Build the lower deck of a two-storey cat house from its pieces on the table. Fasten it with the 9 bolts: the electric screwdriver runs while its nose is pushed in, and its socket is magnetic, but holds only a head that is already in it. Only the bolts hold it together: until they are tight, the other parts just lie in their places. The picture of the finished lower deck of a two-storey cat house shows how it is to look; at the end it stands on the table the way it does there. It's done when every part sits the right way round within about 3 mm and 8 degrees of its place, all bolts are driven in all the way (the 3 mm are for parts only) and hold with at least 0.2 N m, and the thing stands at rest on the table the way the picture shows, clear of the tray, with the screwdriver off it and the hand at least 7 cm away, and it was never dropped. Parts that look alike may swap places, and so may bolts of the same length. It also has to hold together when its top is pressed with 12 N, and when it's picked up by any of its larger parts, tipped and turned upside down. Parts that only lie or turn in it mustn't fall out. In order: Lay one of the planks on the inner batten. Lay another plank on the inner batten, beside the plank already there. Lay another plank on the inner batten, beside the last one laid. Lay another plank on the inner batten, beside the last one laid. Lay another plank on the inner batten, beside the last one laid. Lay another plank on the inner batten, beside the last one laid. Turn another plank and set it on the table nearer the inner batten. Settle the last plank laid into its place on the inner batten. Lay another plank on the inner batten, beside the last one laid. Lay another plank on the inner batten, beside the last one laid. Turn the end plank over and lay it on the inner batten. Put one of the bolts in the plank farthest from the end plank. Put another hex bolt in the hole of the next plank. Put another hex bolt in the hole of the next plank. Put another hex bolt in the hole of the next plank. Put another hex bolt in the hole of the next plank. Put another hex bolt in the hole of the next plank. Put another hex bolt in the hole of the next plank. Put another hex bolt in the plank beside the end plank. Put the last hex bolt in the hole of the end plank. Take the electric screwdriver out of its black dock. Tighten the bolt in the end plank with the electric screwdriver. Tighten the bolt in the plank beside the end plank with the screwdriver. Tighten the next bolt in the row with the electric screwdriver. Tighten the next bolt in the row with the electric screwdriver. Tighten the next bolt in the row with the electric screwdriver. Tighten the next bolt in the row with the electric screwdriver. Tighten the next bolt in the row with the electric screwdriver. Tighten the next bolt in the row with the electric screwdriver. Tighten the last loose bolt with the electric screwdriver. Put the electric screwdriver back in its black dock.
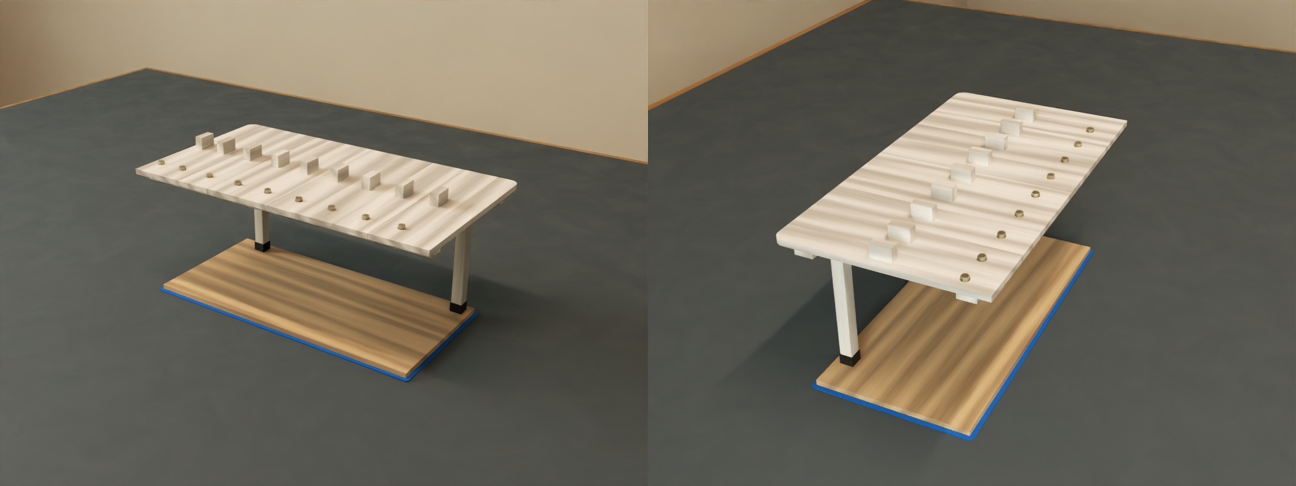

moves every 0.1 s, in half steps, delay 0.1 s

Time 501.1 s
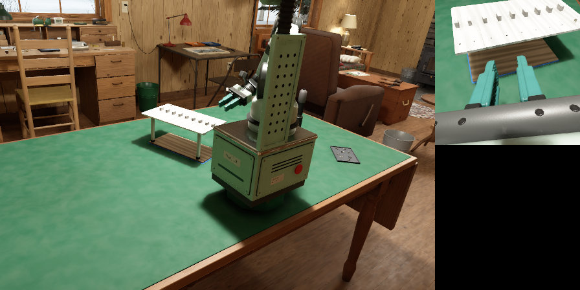C525 R511619598427538443433480572028e565531581

R609518476529472484500
R610518478528472486500
R615520478528472486500
R615520478528472486500
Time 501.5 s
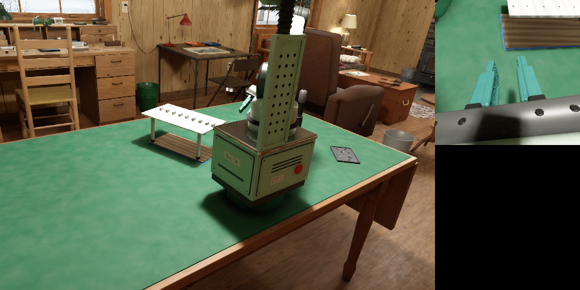C525 R538623592446559441417475550028e569523577

R612518479527470488500
R612514479527470488500
R614512480527470488500
R612512479526468487500
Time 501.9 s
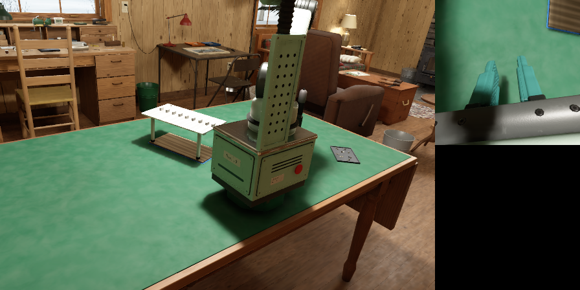C525 R559626588462574444408474529028e574517572

R614512476526468487500
R614508476525468488500
R617506478526468489500
R613508482525468488500
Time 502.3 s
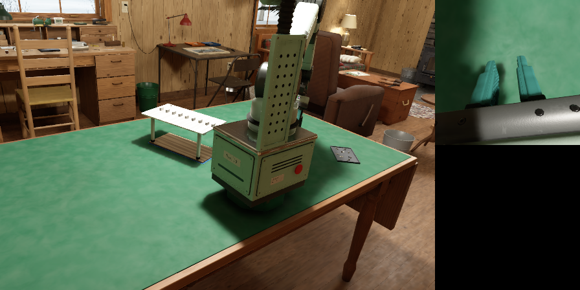C525 R587629582483587455402480499028e579511565

R609510485525468488500
R609512489524466490500
R611512493522468489500
R610514492519472490500
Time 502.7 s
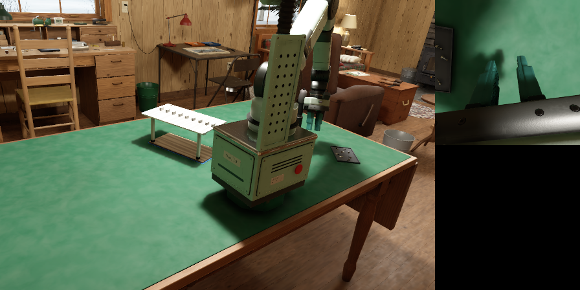C525 R608631579497595468404488475028e587508558

R608518486516476491500
R606524481512484495500
R601530478506492497500
R593536480
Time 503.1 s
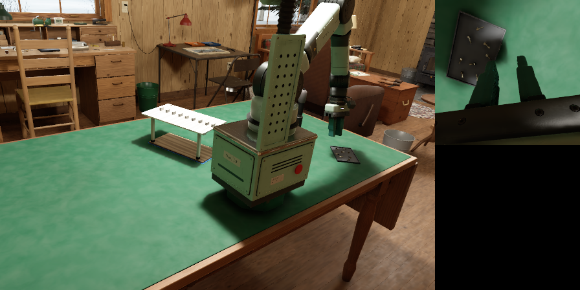C525 R635635576508598482411499455028e598511553

R585542483
R562544486
R535546490
R516538495
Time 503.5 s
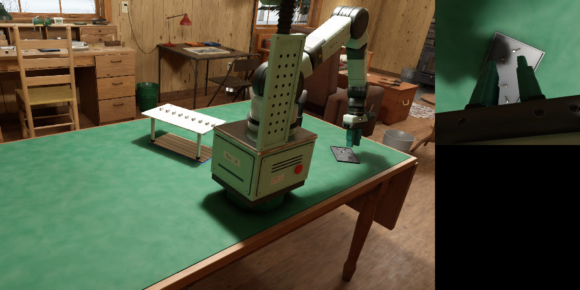C525 R651642573509598483411500454028e610522550

R507524499
R502512501
hold
hold
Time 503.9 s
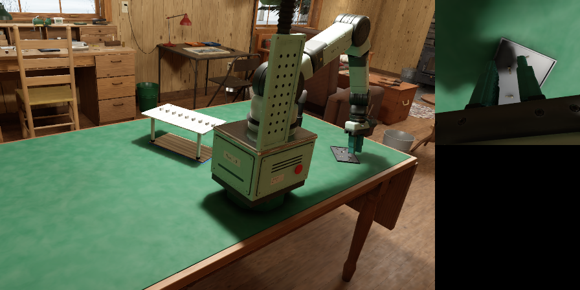C525 R655649572509598483411500454028e612526551

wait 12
R500502500500500500485
R500510500
R500520500
R502526501
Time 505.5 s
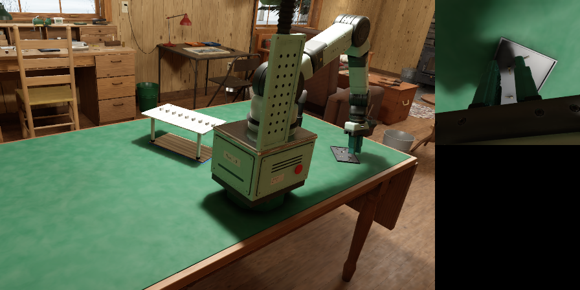C525 R655650572509598483411500454016e612527551

R501530503
R502526501
R500516500
hold
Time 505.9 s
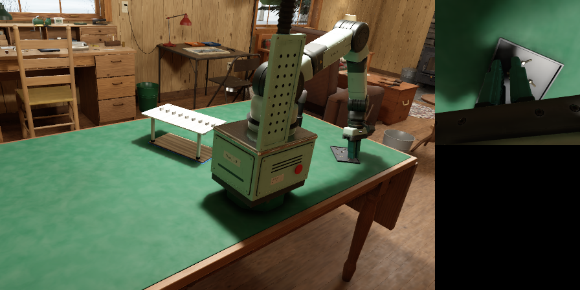C525 R655656572509598483411500454013e613532553

R500502500
R500500500500502500487
R500500500
hold
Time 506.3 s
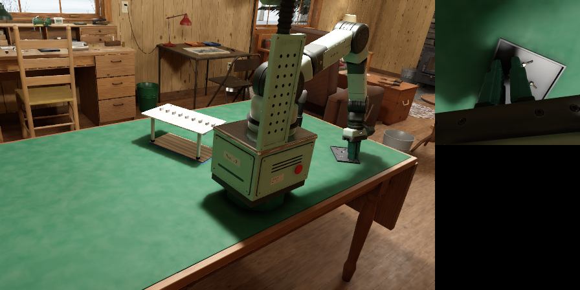C525 R655657572509598483411500454012e614532553

hold
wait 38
R497488501
R493474501
R475460504
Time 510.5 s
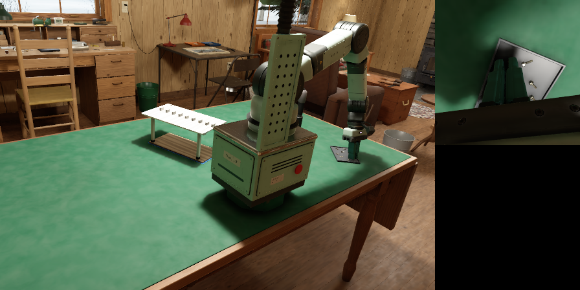C525 R655657572509598483411500455006e613532553

R453452506
R430446512e458436502
R410448514499500502500
R400456516496504503500
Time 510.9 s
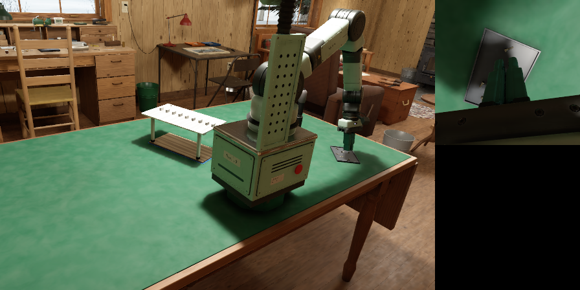C525 R645646573509598483411500455006e607521553

R397464514489512503500
R395468513484520505500
R394470510478524506500
R392474509476528507500
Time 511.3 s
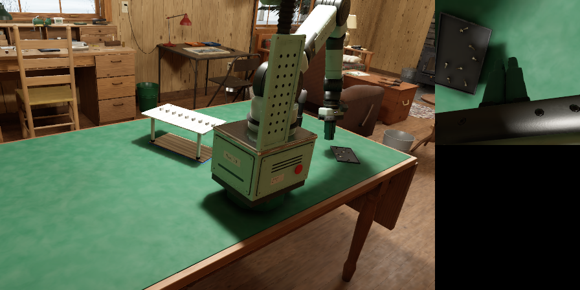C525 R626639576507597478408497460006e593511557

R391476511474530506500
R389478512474532506500
R386478513473532508500
R386480513473530508500
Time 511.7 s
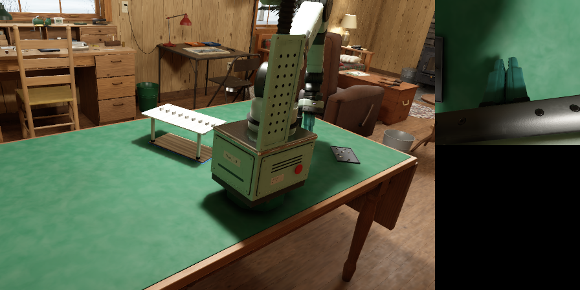C525 R603633578497592461402489481006e581510564

R386482513473528508500
R385480514472530510500
R387478518472530510500
R385480519472528510500
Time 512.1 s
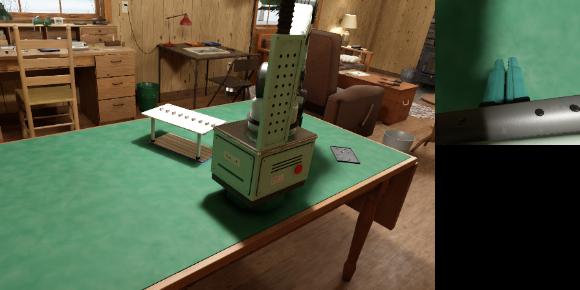C525 R575628581480580444402482510006e573514570

R388482516472528510500
R390480517472528510500
R391476520472526510500
R391476520472526510500
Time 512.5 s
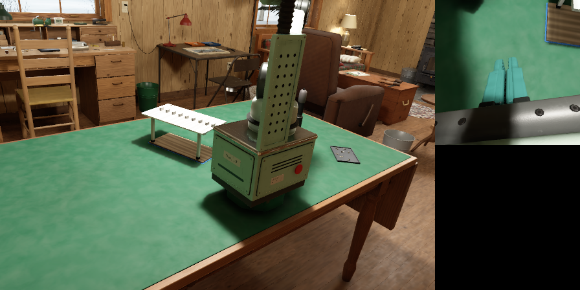C525 R551623585462565434408481534006e566519575

R391474520471526511500
R387474522470526513500
R388476525470524513500
R390476526470524513500
